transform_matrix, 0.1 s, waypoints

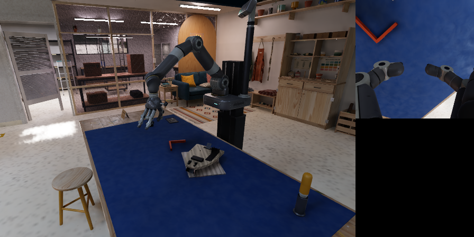R 654 53 240, -1 -1 -100, 89 45 -2, 38, tips 0 -32 157, 30 122 159, 0 30 160, -30 125 157. Base. Camera 1134 1188 690, -47 -82 -33, -86 50 -2
matrix: -0.454 0.891 -0.015 0.654 0.891 0.454 -0.013 0.053 -0.005 -0.019 -1.000 0.240; gripper: 0.038; thumb: 0.000 -0.032 0.157; index: 0.030 0.122 0.159; middle: 0.000 0.030 0.160; ring: -0.030 0.125 0.157
base: 0.000 0.000 0.000

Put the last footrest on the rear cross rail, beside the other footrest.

matrix: -0.454 0.891 -0.015 0.654 0.891 0.454 -0.013 0.054 -0.005 -0.019 -1.000 0.240; gripper: 0.068; thumb: 0.000 -0.053 0.174; index: 0.030 0.126 0.156; middle: 0.000 0.054 0.177
